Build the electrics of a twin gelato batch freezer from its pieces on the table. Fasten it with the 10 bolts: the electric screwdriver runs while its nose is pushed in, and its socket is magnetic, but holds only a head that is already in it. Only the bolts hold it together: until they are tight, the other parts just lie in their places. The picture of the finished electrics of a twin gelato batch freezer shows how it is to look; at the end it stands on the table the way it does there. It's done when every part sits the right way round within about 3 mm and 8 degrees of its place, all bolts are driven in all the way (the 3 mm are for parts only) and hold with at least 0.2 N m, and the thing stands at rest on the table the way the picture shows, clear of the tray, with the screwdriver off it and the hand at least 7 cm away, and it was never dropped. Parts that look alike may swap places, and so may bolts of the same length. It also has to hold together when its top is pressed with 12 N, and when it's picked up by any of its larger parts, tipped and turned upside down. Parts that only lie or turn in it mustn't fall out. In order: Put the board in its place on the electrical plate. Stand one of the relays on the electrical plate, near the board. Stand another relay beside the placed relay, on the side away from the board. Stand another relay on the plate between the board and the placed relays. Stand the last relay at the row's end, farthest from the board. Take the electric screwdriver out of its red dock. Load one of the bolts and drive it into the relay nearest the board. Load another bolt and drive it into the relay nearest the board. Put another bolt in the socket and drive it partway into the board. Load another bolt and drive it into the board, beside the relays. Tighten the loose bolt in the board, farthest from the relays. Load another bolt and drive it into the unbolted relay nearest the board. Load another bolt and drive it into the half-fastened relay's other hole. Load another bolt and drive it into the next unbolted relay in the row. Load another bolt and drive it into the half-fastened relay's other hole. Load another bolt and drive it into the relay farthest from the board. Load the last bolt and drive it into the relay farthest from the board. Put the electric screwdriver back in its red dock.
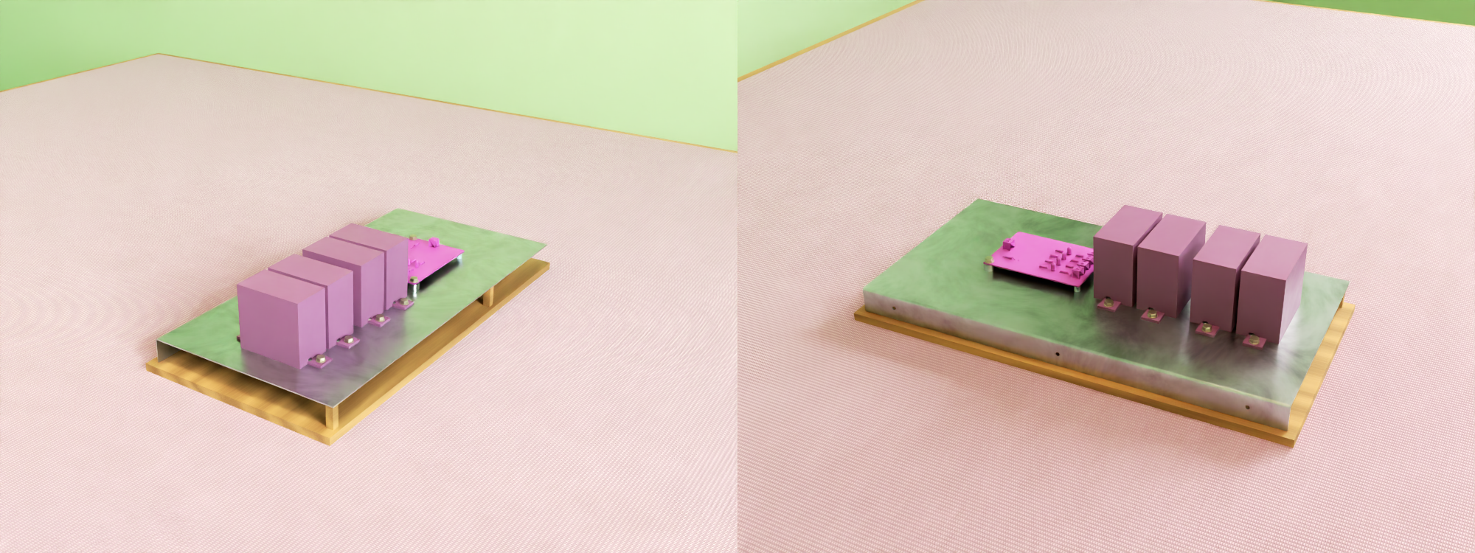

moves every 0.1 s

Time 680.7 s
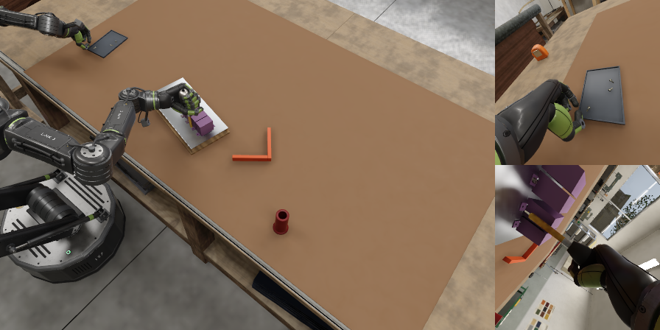C557 R455735450587506452548508587000t536565602i520536570m506535570r491531565l478530562e393706381 L324772572521598503497504400001t518465607i518442608m506457574r490459566l478461559e237724557

Rr499510487
R498498500501500500500
hold
hold
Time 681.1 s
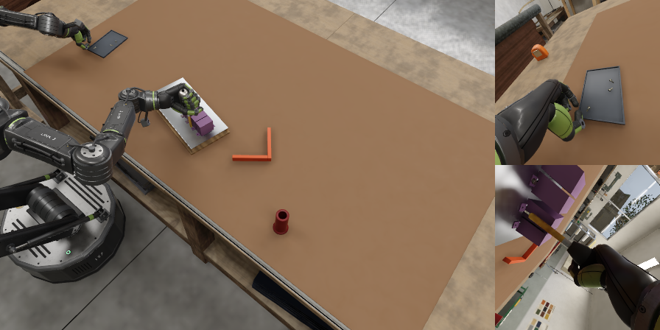C557 R455735450587506452548507587000t536565602i520536570m506535570r491530564l478530562e393706381 L324772572521598503497504400001t518465607i518442608m506457574r490459566l478461559e237724557

Rt498505496
hold
hold
hold
Rt498504498
hold
Rr499511489
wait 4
Rt498504498
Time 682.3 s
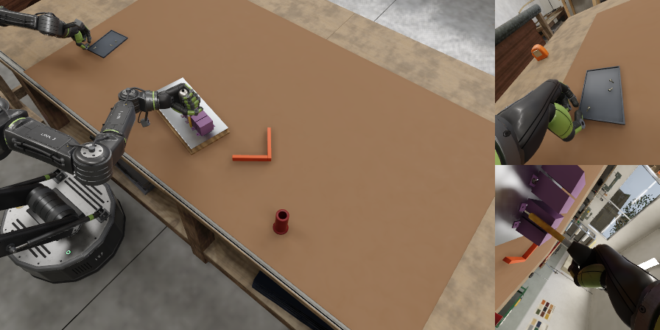C557 R455735450587506452548507587000t536566601i520536570m506535570r491530564l478530562e393706381 L324772572521598503497504400001t518465607i518442608m506457574r490459566l478461559e237724557

hold
Rr499511490
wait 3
Ri502507485
hold
hold
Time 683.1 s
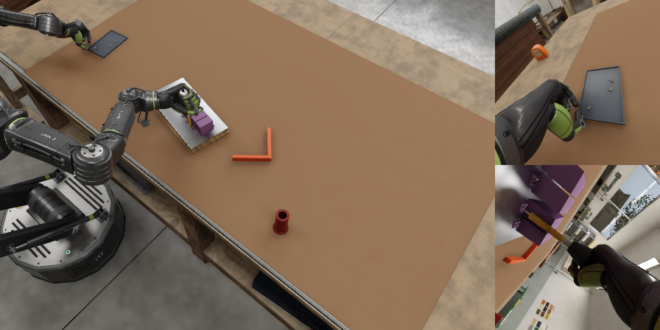C557 R455735450587506452548507587000t536565602i520536570m506535570r491531565l478530562e393706381 L324772572521598503497504400001t518465607i518442608m506457574r490459566l478461559e237724557

Rt498504498
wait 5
Rr498511490
hold
hold
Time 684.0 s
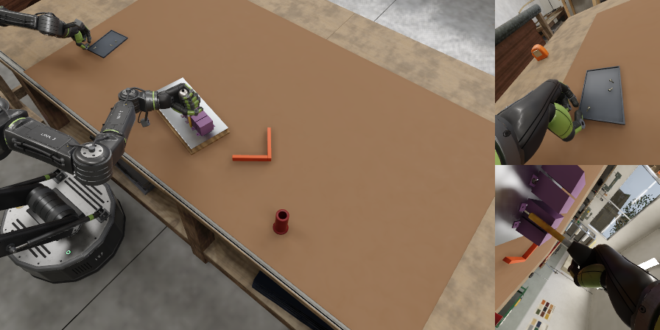C557 R455735450587506452548507587000t536565602i520536570m506535570r491531566l478530562e393706381 L324772572521598503497504400001t518465607i518442608m506457574r490459566l478461559e237724557

hold
hold
Rr499510488
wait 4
R499498500
R499498501i501507486
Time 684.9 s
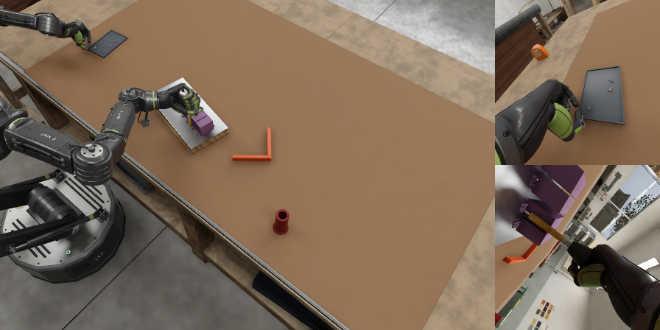C557 R455735450587506452548507587000t536565602i520536570m506535570r491531566l478530562e393706381 L324772572521598503497504400001t518465607i518442608m506457574r490459566l478461559e237724557

R500499501
R500500501r499510487
R500500502
R500501502
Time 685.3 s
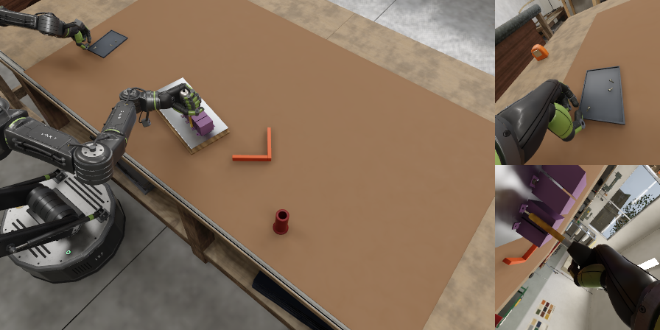C557 R455736451587506451548507587000t536565602i520536570m506535570r491531566l478530562e394706382 L324772572521598503497504400001t518465607i518442608m506457574r490459566l478461559e237724557

R499501501
R499500500
R499499500r499510487
R499499500
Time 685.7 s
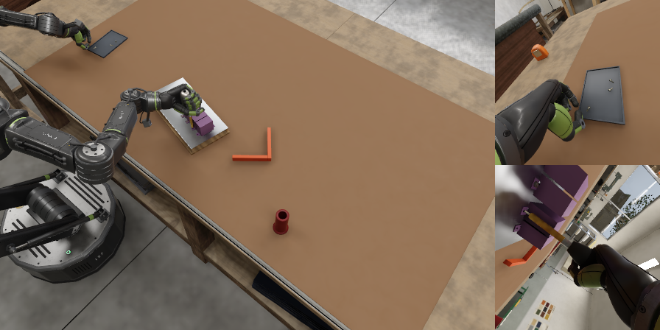C557 R455737451587506452548507587000t536565602i520536570m506535570r491531565l478530562e394707382 L324772572521598503497504400001t518465607i518442608m506457574r490459566l478461559e237724557

R499500500
R499501499
R500502499m499508489
R500503499
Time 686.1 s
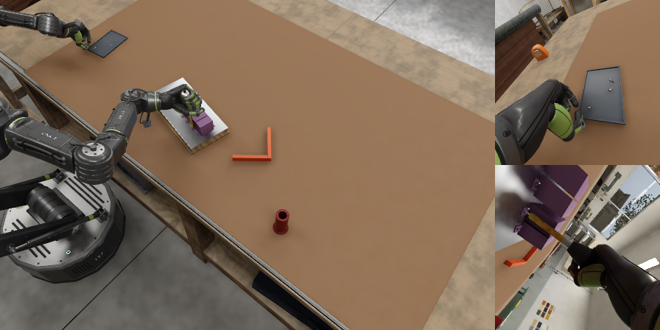C557 R456737451587507452548507588000t536565602i520536570m505535570r491530564l478530562e394707382 L324772572521598503497504400001t518465607i518442608m506457574r490459566l478461559e237724557

R500504499
R500504499r499510489
hold
Rt498505497
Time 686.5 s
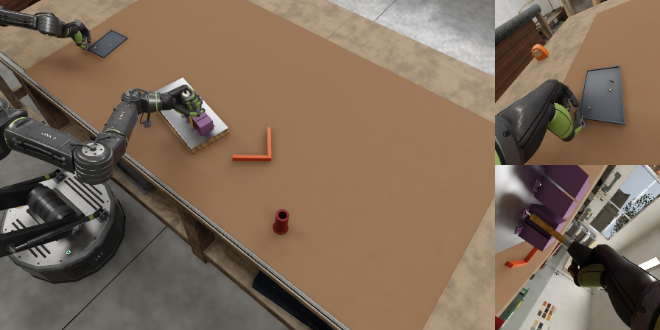C557 R456738451587508452548506588000t536565602i520536570m505535570r491530564l478530562e394707382 L324772572521598503497504400001t518465607i518442608m506457574r490459566l478461559e237724557

Rr499511489
hold
Rm500508489l500510489
hold
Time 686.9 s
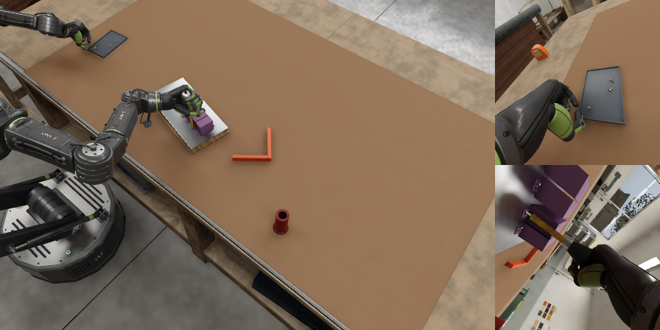C557 R456738451587508452548506588000t536565602i520536570m505535570r491531564l478530562e394707382 L324772572521598503497504400001t518465607i518442608m506457574r490459566l478461559e237724557

Rr499511490
hold
hold
Rl501510488
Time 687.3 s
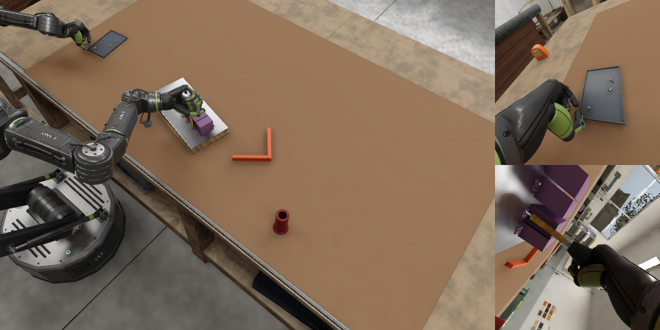C557 R456738451587508452548506588000t536565602i520536570m505535570r491531565l478530562e394707382 L324772572521598503497504400001t518465607i518442608m506457574r490459566l478461559e237724557

hold
hold
R499501499
R499500499
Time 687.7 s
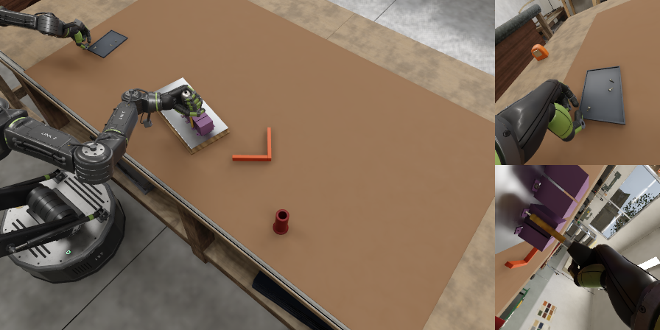C557 R456738451587508452548506588000t536565602i520536570m505535570r491531565l478530562e394707382 L324772572521598503497504400001t518465607i518442608m506457574r490459566l478461559e237724557

R499498499m500508489
R498497499
R498496499
R498496499
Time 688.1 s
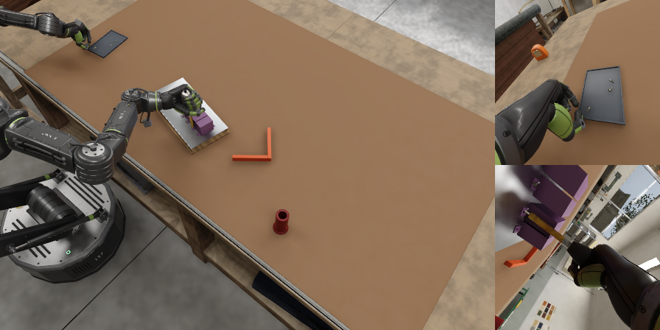C557 R456737451587508452548507588000t536565602i520536570m505535570r491531565l478530562e394707382 L324772572521598503497504400001t518465607i518442608m506457574r490459566l478461559e237724557

Ri502507485
R497498500
R497499500l502510488
R498499500
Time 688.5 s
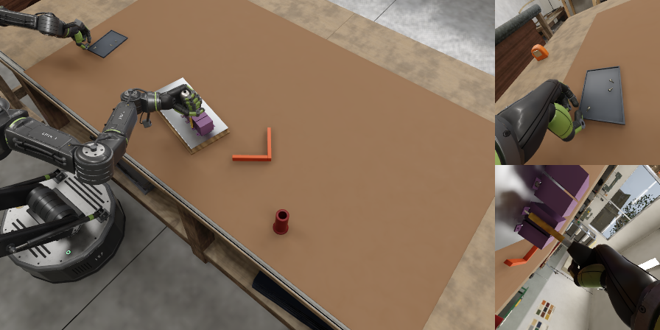C557 R456737451587507452548507587000t536565602i520536570m505535570r491531565l478530562e394707382 L324772572521598503497504400001t518465607i518442608m506457574r490459566l478461559e237724557

hold
R499500499l501510488
R499501499
R499502499
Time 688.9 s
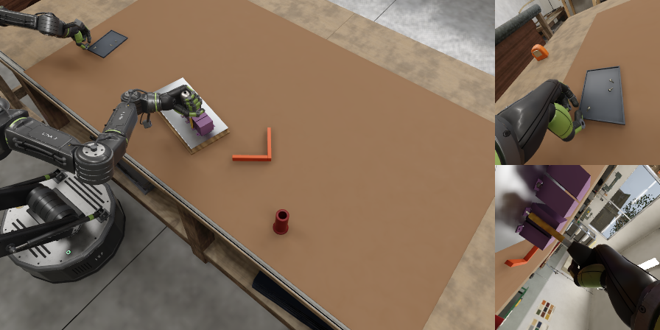C557 R456738451587507452548507587000t536565602i520536570m506535570r491531565l478530562e394707382 L324772572521598503497504400001t518465607i518442608m506457574r490459566l478461559e237724557

R499502499
R499501499
R500501499
R500502499
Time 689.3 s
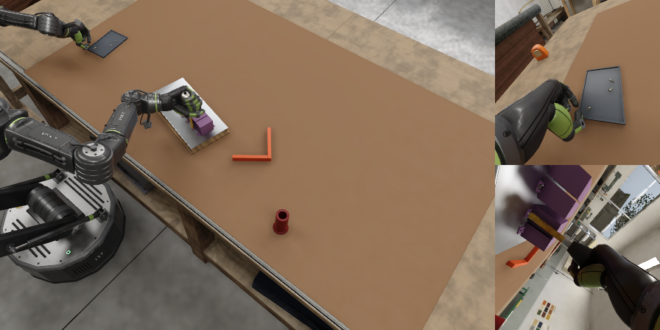C557 R456738451587507452548506587000t536565602i520536570m506535570r491531565l478530562e394707382 L324772572521598503497504400001t518465607i518442608m506457574r490459566l478461559e237724557

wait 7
Rr498511490
hold
hold
R499502499
R499503500i501507486r499511490
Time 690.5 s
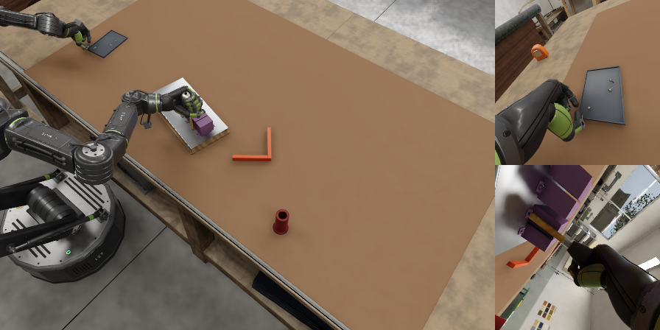C557 R456739450587508452548506587000t536565602i520536570m505535570r491531565l478530562e394707382 L324772572521598503497504400001t518465607i518442608m506457574r490459566l478461559e237724557

R499504500
R499504500
hold
hold
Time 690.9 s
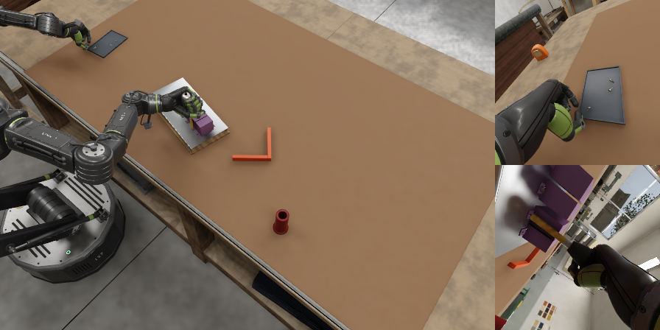C557 R456739451587508452548507588000t536565602i520536570m505535570r491531565l478530562e394707382 L324772572521598503497504400001t518465607i518442608m506457574r490459566l478461559e237724557

R500503499
Rm500508488
R499503499l501510489
hold
